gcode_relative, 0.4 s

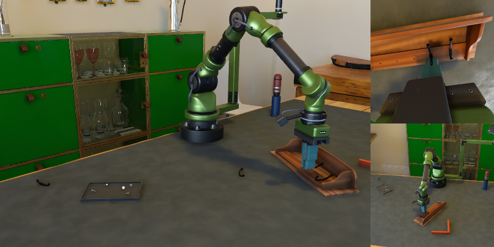R 474 -51 45, 0 0 -100, 89 -46 0, 4. Camera 920 -933 443, -71 65 -29, 68 74 0

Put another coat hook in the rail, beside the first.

G91 G1 X1.1 Y-0.2 Z-9.8 A0.0 B0.0 C0.0 S0.2
